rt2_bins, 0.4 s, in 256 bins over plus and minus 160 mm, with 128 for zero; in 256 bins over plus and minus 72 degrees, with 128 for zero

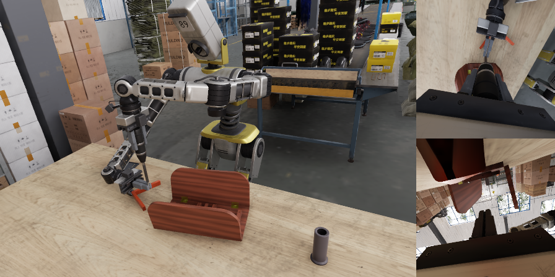R 489 -58 854, -2 100 0, -100 -2 0, 2. L 490 -49 1040, 0 0 -100, -100 -3 0, 38. Base. Camera 1087 664 1462, -74 -52 -43, -53 84 -10

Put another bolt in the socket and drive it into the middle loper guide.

0 129 129 135 128 128 128 243 128 128 128 128 128 128 255 128 128 128
